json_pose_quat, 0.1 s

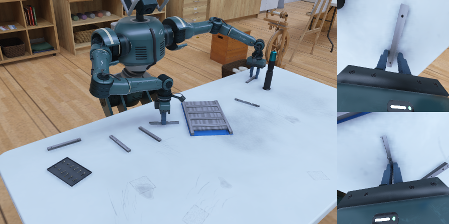R 348 -85 775, 0 -1 -100, 84 -54 0, 6. L 247 724 774, 0 0 -100, -98 -22 0, 27. Base. Camera 1356 -873 1575, -67 54 -50, 62 79 3
{"right": {"position": [0.348, -0.085, 0.775], "rotation": [0.003, 0.877, 0.480, -0.002], "gripper": 0.006}, "left": {"position": [0.247, 0.724, 0.774], "rotation": [0.002, -0.781, 0.624, 0.002], "gripper": 0.027}, "base": [0.000, 0.000, 0.000]}

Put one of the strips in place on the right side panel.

{"right": {"position": [0.348, -0.085, 0.774], "rotation": [0.001, 0.877, 0.480, 0.000], "gripper": 0.000}, "left": {"position": [0.248, 0.724, 0.774], "rotation": [-0.002, -0.781, 0.625, 0.004], "gripper": 0.000}}
